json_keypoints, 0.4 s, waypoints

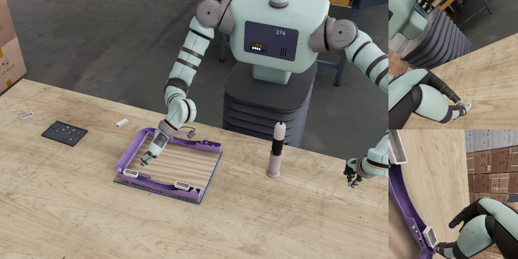R 583 -262 112, 3 -59 -81, 100 5 0, 18, tips 13 18 104, 13 60 105, 5 36 62. L 441 373 119, 1 1 -100, 78 63 2, 0, tips 13 -30 105, 13 -49 106, 6 -37 55. Base. Camera 1511 278 1132, -71 -28 -64, -37 93 1
{"right": {"points": [578.6, -191.4, 208.9, 563.9, -263.3, 112.1, 601.4, -261.2, 112.2], "thumb": [12.9, 18.3, 104.4], "index": [12.9, 60.5, 105.5], "middle": [5.5, 36.4, 62.1]}, "left": {"points": [440.1, 371.5, 239.3, 448.8, 379.6, 119.4, 433.2, 367.0, 119.1], "thumb": [12.8, -30.5, 104.8], "index": [13.4, -49.3, 105.6], "middle": [5.6, -37.1, 55.1]}, "base": [0.0, 0.0, 0.000]}

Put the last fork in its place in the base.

{"right": {"points": [578.7, -191.5, 208.9, 564.0, -263.4, 112.1, 601.4, -261.3, 112.1], "thumb": [13.1, 18.4, 104.5], "index": [12.7, 59.6, 105.7], "middle": [5.5, 35.9, 62.0]}, "left": {"points": [427.1, 286.3, 374.3, 431.0, 295.6, 254.3, 422.4, 277.5, 254.3], "thumb": [13.6, -37.9, 102.2], "index": [14.5, -42.1, 103.3], "middle": [5.6, -36.9, 55.7]}, "base": [0.0, -0.3, 0.000]}
